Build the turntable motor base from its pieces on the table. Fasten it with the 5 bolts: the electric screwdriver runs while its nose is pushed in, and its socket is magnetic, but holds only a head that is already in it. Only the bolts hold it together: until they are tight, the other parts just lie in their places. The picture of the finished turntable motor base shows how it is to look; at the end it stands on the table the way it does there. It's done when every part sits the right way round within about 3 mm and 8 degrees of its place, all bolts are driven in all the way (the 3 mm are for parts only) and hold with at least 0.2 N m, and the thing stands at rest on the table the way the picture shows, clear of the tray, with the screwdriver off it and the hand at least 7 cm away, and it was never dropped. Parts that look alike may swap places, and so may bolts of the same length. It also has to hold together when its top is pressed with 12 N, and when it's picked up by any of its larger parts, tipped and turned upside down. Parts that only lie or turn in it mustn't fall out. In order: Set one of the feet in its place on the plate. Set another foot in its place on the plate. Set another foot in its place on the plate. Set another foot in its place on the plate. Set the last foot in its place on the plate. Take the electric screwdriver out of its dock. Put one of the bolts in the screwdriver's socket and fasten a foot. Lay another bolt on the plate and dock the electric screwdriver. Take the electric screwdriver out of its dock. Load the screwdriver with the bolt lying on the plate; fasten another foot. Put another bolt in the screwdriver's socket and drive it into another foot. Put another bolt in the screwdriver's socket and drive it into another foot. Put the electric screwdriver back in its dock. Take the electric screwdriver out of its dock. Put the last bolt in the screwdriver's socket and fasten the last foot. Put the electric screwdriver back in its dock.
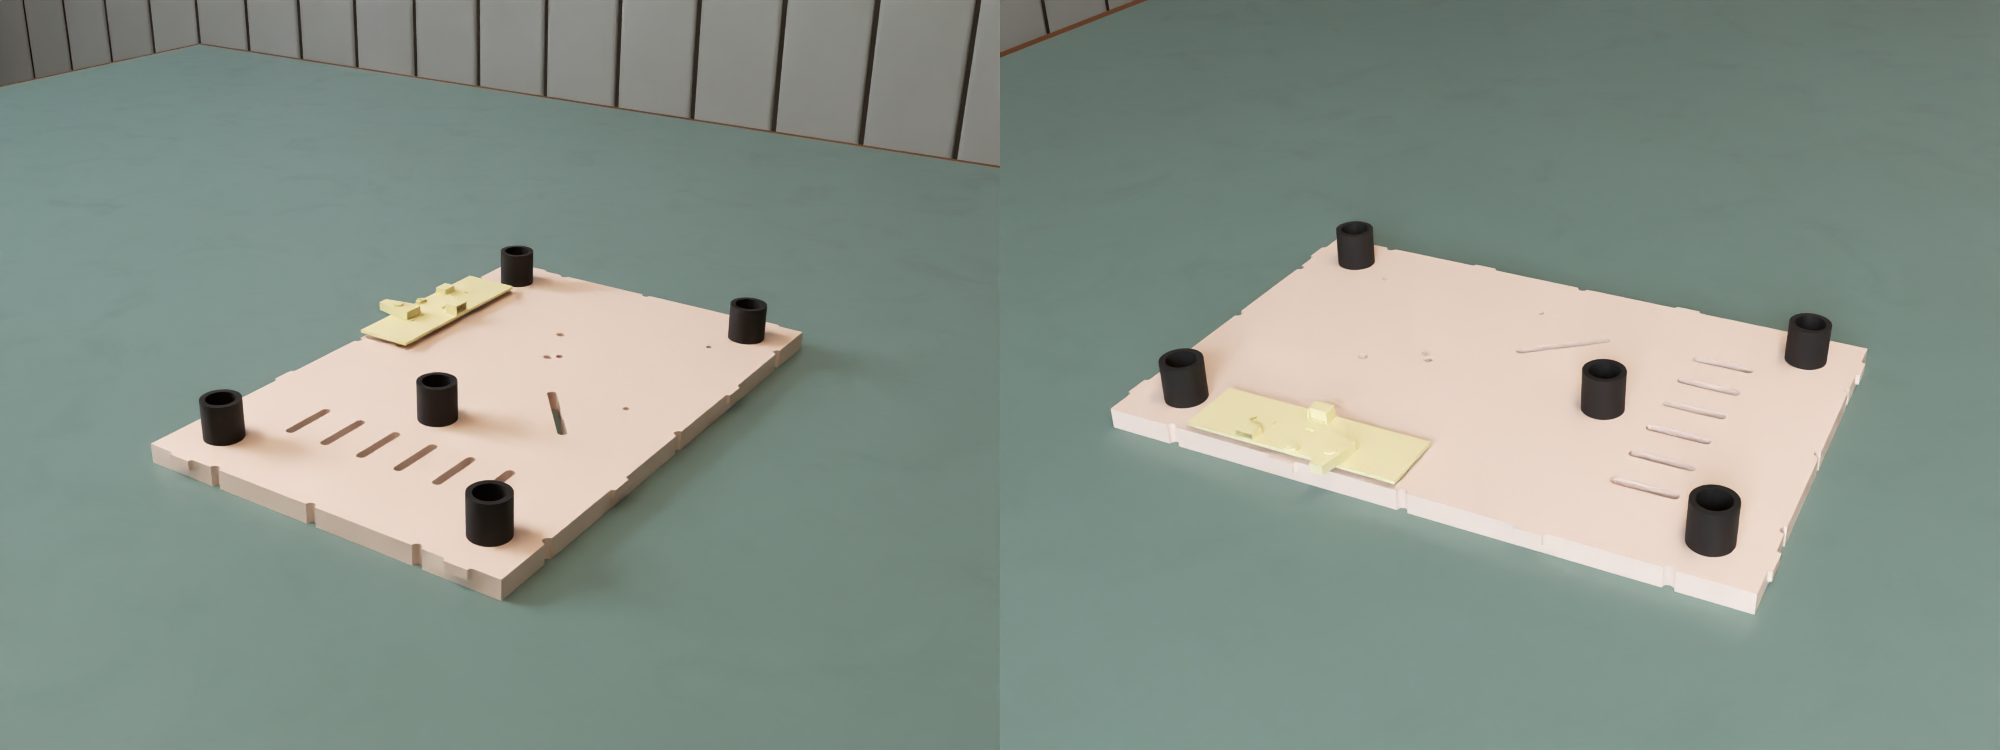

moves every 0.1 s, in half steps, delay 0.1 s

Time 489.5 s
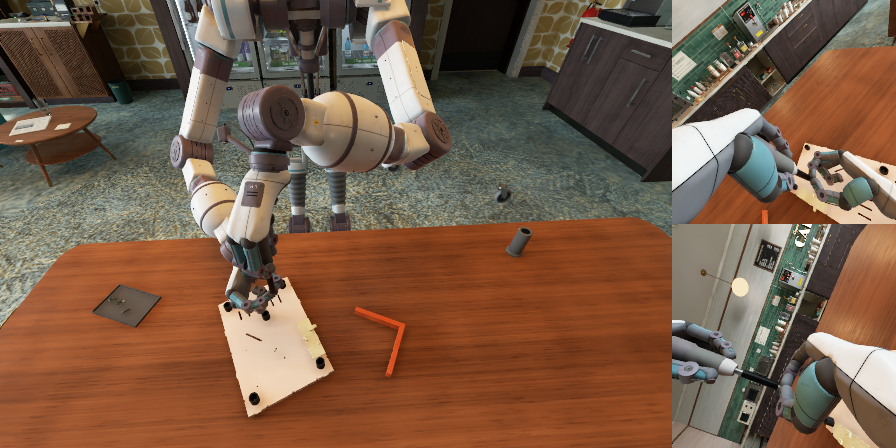C543 R466639342587479455455507411000t525550633i529566635m509556578e373633484 L466607342507600505525493597018t521461652i534420654m508425655e554595428

L502500500500538500500
L502500500500538502500e526490500
L502498500500538502500
L500500500500540502500
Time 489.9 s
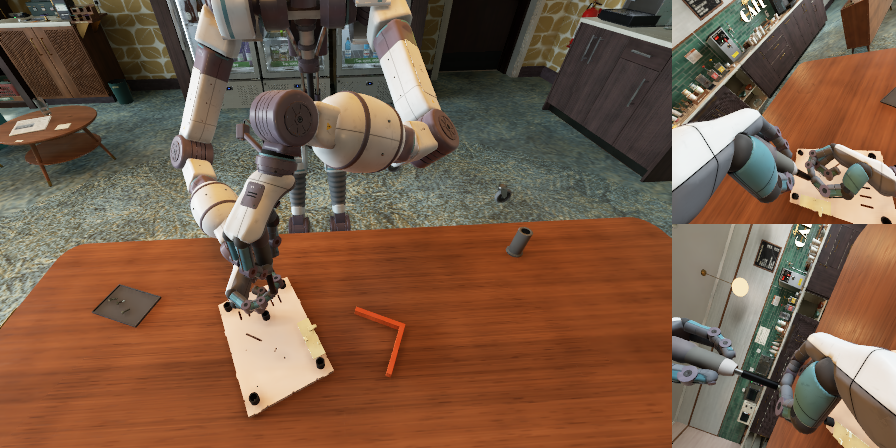C543 R466639342587479455455507411000t525550633i529566635m509556578e373633484 L466607342508600503552493585018t521461652i534420654m508425655e559593428

L500498498500540502500
L500500498500540502500
L500500500500540500500
L500500500500540500500
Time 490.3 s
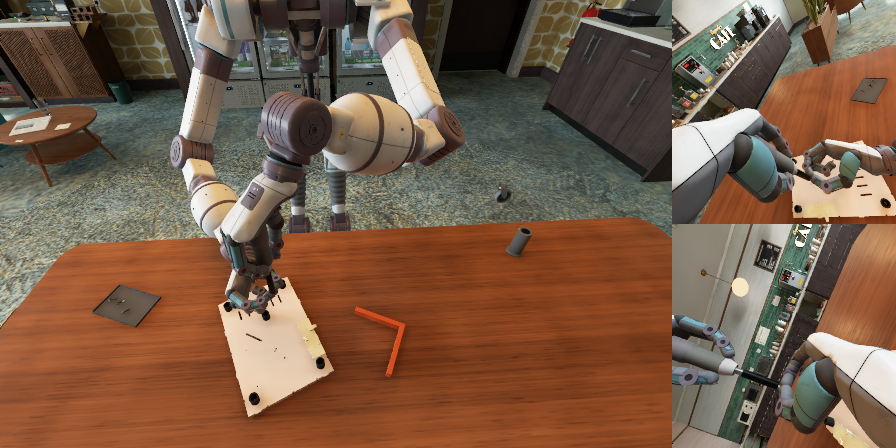C543 R466639342587479455455507411000t525550633i529566635m509556578e373633484 L466607342509600500574493567018t521461652i534420654m508425655e561591427

L500498500500540502500
L500500498500538502500
L498500500500536500500
L498500500500532500500
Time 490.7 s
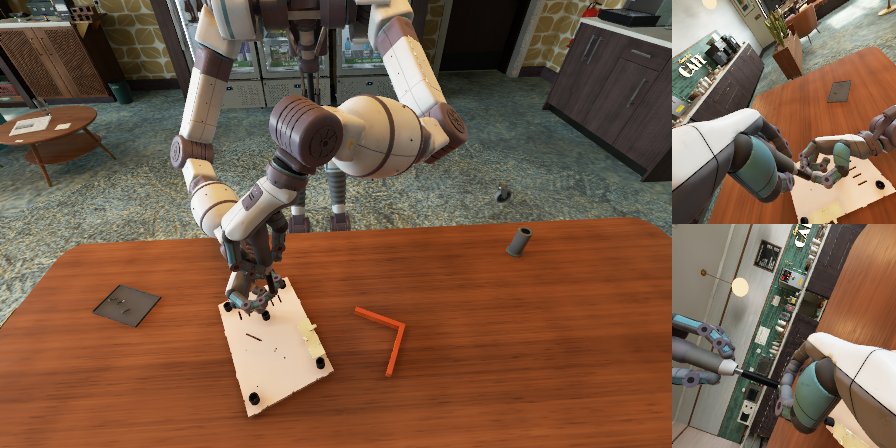C543 R466639342587479455455507411000t526550633i529566635m509556578e373633484 L466607341508600498588494548018t521461652i534420654m508425655e562589426

L498498500502526500500
L500498500502518500500
L500496500500510500500
L502498500500504500500
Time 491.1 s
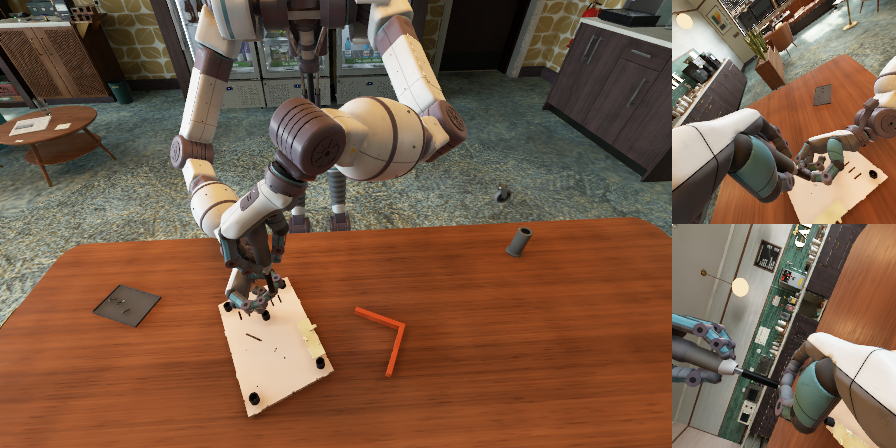C543 R466639342587479455455507411000t526550633i529566635m509556578e373633484 L465607342508600497594493532018t521461652i534420654m508425655e560587425

hold
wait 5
L500496502
L500494502
hold
